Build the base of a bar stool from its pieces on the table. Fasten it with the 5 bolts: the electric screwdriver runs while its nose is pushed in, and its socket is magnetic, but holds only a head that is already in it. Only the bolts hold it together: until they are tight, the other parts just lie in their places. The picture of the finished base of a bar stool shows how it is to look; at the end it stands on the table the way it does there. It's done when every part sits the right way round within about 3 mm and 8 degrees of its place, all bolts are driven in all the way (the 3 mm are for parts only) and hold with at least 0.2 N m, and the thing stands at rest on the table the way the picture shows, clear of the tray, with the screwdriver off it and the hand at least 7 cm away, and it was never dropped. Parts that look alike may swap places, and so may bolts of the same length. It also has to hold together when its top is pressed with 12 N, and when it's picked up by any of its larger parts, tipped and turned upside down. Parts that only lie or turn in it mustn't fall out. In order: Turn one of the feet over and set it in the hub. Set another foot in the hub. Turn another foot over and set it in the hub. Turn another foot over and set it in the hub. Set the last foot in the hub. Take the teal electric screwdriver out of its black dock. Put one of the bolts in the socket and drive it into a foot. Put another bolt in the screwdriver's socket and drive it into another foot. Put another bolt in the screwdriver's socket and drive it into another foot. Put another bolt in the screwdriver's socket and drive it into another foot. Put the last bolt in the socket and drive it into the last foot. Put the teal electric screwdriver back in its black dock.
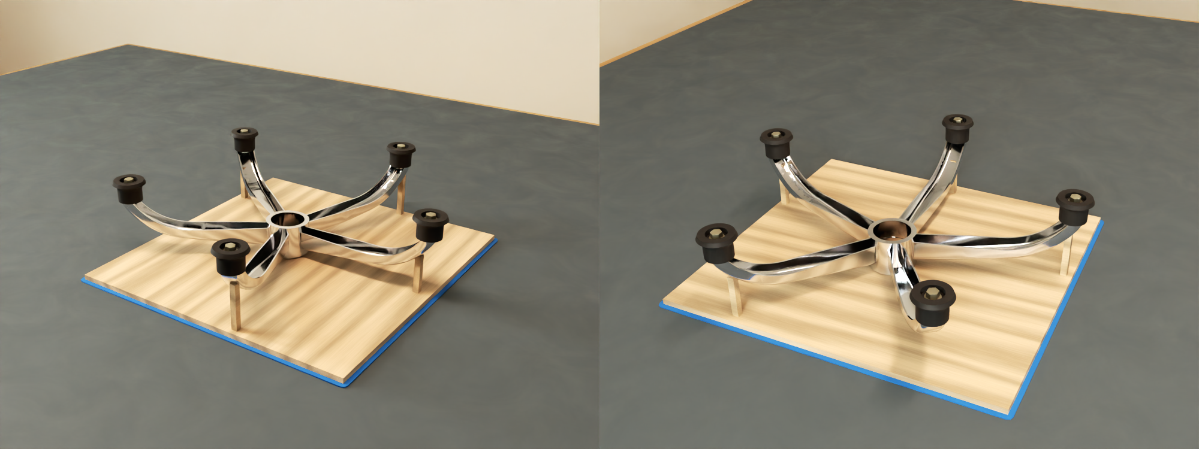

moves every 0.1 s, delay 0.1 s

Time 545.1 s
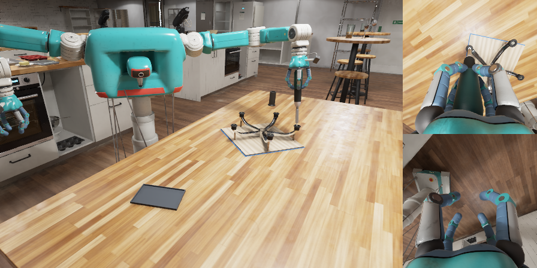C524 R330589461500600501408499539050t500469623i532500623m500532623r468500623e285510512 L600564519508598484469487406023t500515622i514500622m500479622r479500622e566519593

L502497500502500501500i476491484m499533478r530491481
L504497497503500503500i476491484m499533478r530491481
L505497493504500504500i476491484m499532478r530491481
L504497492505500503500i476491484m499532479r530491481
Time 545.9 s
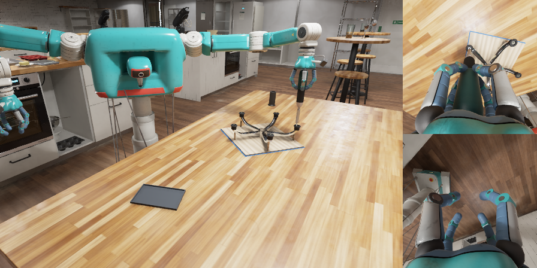C524 R330589461500600501408499539050t500469623i532500623m500532623r468500623e285510512 L603564514501600495470495405023t500515622i514500621m500479622r479500622e566524579

L500498497i476491484m499532479r530491481
L500498499i476491484m499532479r530491481
Li476491484m499532479r530491481
Li476491484m499532479r530491481
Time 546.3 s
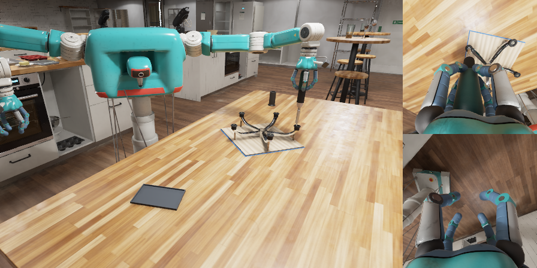C524 R330589461500600501408499539050t500469623i532500623m500532623r468500623e285510512 L603564513500600497470497405023t500515622i514500621m500478622r479500622e565525575

Li476491484m499532479r530491481
Li476491484m499532479r530491481
Li476491484m499532479r530491481
Li476491484m499532479r530491481
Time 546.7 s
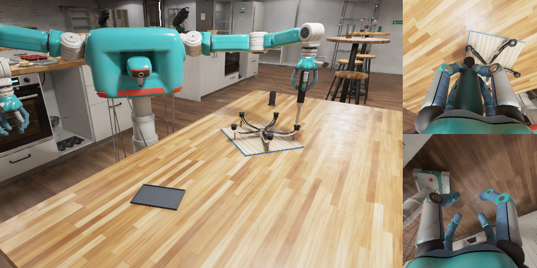C524 R330589461500600501408499539050t500469623i532500623m500532623r468500623e285510512 L603564513500600497470497405023t500515622i514500621m500478622r479500622e565525575

Li476491484m499532479r530491481e500495501
Re500500500 Li476491484m499532479r530491481
L500497501i476491484m499533478r530491481e500498500
Re500503501 L499494501i476491484m499533478r530491481
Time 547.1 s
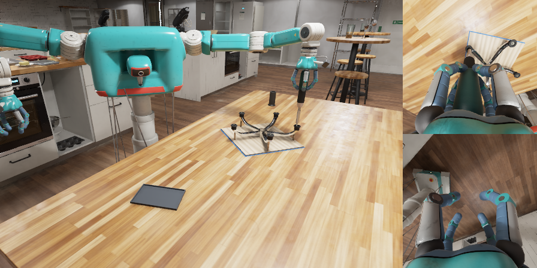C524 R330590461499600501408499539050t500469623i532500623m500532623r468500623e286510512 L603564513500600497470497405023t500515622i514500621m500479622r479500622e565524575

L499491502i476491484m499532478r530491481e500494501
Re500503501 L498489505499500500500i476491484m499532479r530491481
L498482508496500498500i476491484m499532479r530491481e502488518
Re500504501 L495486512494500497500i476491484m499532478r530491481
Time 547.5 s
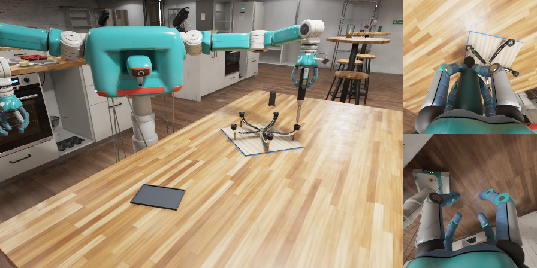C524 R330590461499600501408499539050t500469623i532500623m500532623r468500623e286510512 L603561514501600495470496405023t500515622i514500622m500479622r479500622e566523576

L495483513492500496500i476491484m499532478r530491481e500482535
L493490513494500497500i476491484m499532478r530491481
L496487508495500498500i476491484m499532478r530491481
L497495504i476491484m499532478r530491481
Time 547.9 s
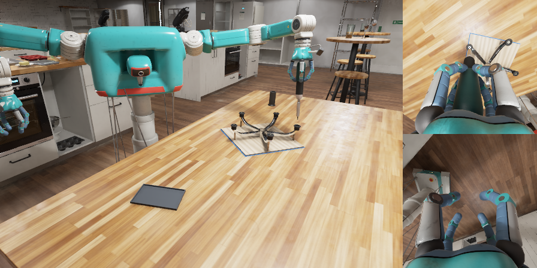C524 R330589461500600501408499539050t500469623i532500623m500532623r468500623e286510512 L601556519506599486470488406023t500515622i514500622m500479622r479500622e566517589

R500499500 L500496501i476491484m499532478r530491481
Li476491484m499532479r530491481
Li476491484m499532479r530491481
Li476491484m499532478r530491481
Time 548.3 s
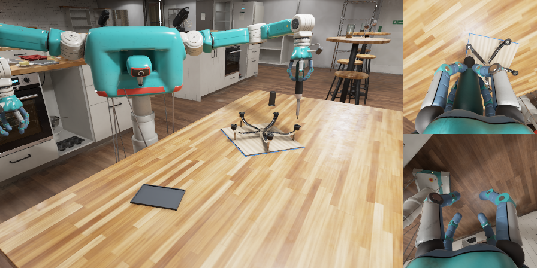C524 R330590461500600501408499539050t500469623i532500623m500532623r468500623e286510511 L601556519506599484469487406023t500515622i514500622m500479622r479500622e565516591

Li476491484m499532478r530491481
Li476491484m499532478r530491481
Li476491484m499532479r530491481
Li476491484m499532479r530491481
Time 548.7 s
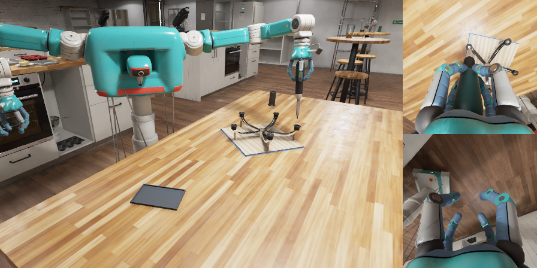C524 R330590461500600501408499539050t500469623i532500623m500532623r468500623e286510511 L601556519506599485469487406023t500515622i514500622m500479622r479500622e566516591

Li476491484m499532478r530491481
Li476491484m499532478r530491481
Li476491484m499532478r530491481
L500499501i476491484m499532478r530491481
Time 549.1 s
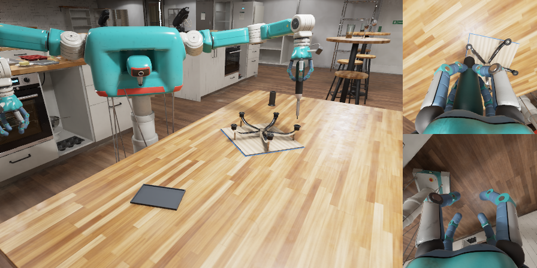C524 R330590461500600501408499539050t500469623i532500623m500532623r468500623e286510511 L601556519506599485469487406023t500515622i514500622m500479622r479500622e565516591

L500501501i476491484m499532478r530491481
L500502501i476491484m499532478r530491481
L500502501i476491484m499532479r530491481
L500502500i476491484m499532478r530491481
